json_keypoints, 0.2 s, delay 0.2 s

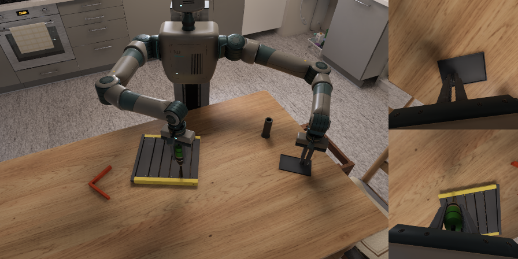R 665 -12 168, -1 0 -100, -34 -94 0, 37. L 559 566 26, 0 0 -100, -31 -95 0, 9. Base. Camera 1431 92 1114, -70 -4 -71, -4 100 -2
{"right": {"points": [666.0, -13.0, 288.3, 675.0, 14.1, 168.3, 655.7, -39.1, 168.2]}, "left": {"points": [558.9, 565.9, 145.7, 554.3, 552.2, 25.7, 563.4, 580.1, 25.7]}, "base": [0.0, 0.0, 0.000]}

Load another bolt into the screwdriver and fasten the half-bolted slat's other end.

{"right": {"points": [666.8, -12.8, 282.2, 673.9, 9.4, 162.2, 657.9, -34.5, 162.2]}, "left": {"points": [559.1, 565.8, 145.8, 554.4, 552.0, 25.8, 563.6, 580.3, 25.9]}}
